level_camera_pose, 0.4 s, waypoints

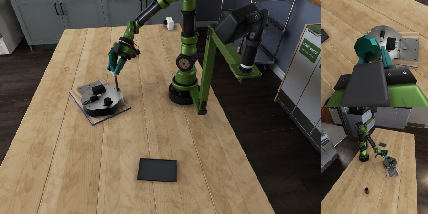R -224 577 936, -43 71 -56, -79 0 61, 38. Camera 765, 0 65 76, 100 0 0
R444644484457571444421500561038

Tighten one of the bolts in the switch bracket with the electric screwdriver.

R444645484457571444421500561028
